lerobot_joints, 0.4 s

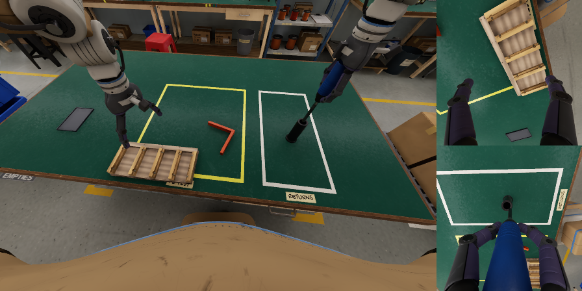R joints 134 24 -135 78 -73 41 -34, 466 -316 246, 2 1 -100, -98 18 -2, 24, tips 0 -20 146, 0 21 146. L joints 123 28 -116 104 -73 23 135, 398 239 170, 0 0 -100, -88 47 1, 126, tips 0 74 146, 0 -74 147. Torso joints 435. Base. Head 0 57. Camera 98 0 530, 54 0 -84, 0 -100 0
{"right_j1.pos": 134.3, "right_j2.pos": 23.6, "right_j3.pos": -135.1, "right_j4.pos": 77.7, "right_j5.pos": -72.9, "right_j6.pos": 41.4, "right_j7.pos": -34.4, "right_grip.pos": 19, "right_thumb_x.pos": 0.0, "right_thumb_y.pos": -19.6, "right_thumb_z.pos": 145.9, "right_index_x.pos": 0.0, "right_index_y.pos": 20.9, "right_index_z.pos": 146.5, "left_j1.pos": 123.1, "left_j2.pos": 28.4, "left_j3.pos": -116.4, "left_j4.pos": 104.1, "left_j5.pos": -73.2, "left_j6.pos": 23.3, "left_j7.pos": 134.8, "left_grip.pos": 100, "left_thumb_x.pos": 0.0, "left_thumb_y.pos": 74.1, "left_thumb_z.pos": 146.3, "left_index_x.pos": 0.0, "left_index_y.pos": -74.3, "left_index_z.pos": 146.6, "t1.pos": 434.9, "forward.pos": 0.0, "left.pos": 0.0, "turn_left.pos": 0.0, "pan.pos": 0.0, "tilt.pos": 57.1}

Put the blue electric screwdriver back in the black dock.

{"right_j1.pos": 128.2, "right_j2.pos": 25.5, "right_j3.pos": -134.9, "right_j4.pos": 77.6, "right_j5.pos": -68.8, "right_j6.pos": 36.1, "right_j7.pos": -33.3, "right_grip.pos": 7, "right_thumb_x.pos": 0.0, "right_thumb_y.pos": 7.4, "right_thumb_z.pos": 132.8, "right_index_x.pos": 0.0, "right_index_y.pos": -18.1, "right_index_z.pos": 125.4, "left_j1.pos": 123.1, "left_j2.pos": 28.4, "left_j3.pos": -116.4, "left_j4.pos": 104.1, "left_j5.pos": -73.2, "left_j6.pos": 23.3, "left_j7.pos": 134.9, "left_grip.pos": 100, "left_thumb_x.pos": 0.0, "left_thumb_y.pos": 75.1, "left_thumb_z.pos": 146.3, "left_index_x.pos": 0.0, "left_index_y.pos": -74.2, "left_index_z.pos": 146.7, "t1.pos": 434.9, "forward.pos": 0.0, "left.pos": -0.2, "turn_left.pos": 0.0, "pan.pos": 0.0, "tilt.pos": 57.1}
